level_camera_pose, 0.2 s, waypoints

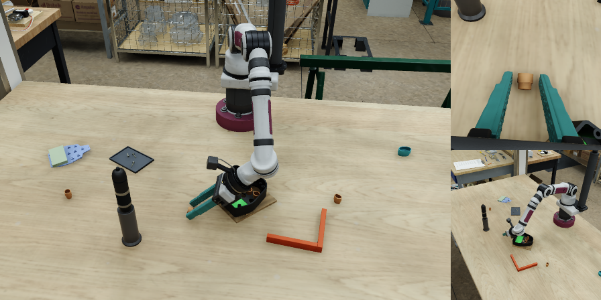R -86 776 788, -72 69 9, 13 0 99, 36. Camera 795, 0 60 80, 100 0 0
R478694447428569509513500599036

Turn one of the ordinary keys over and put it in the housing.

R478693447437577509514500599036
